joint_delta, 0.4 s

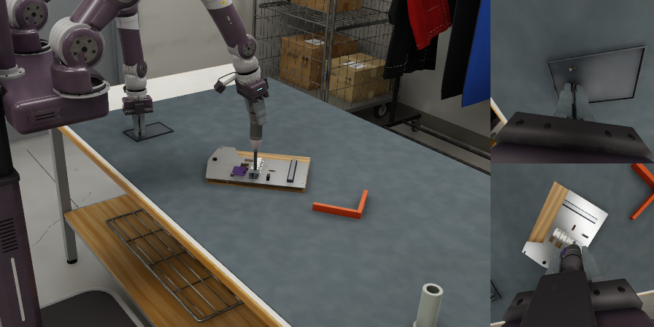R joints 6 42 23 84 -2 17 2, 549 -243 197, 26 -4 -97, -10 -99 1, 36. L joints 7 54 46 74 20 8 -134, 400 221 16, -2 -5 -100, 96 -29 0, 9. Torso joints 808. Base. Camera -430 -1482 845, 54 71 -45, 80 -59 2

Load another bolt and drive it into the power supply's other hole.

R500504502499506494494490 L500503497498498502502491 B500500500
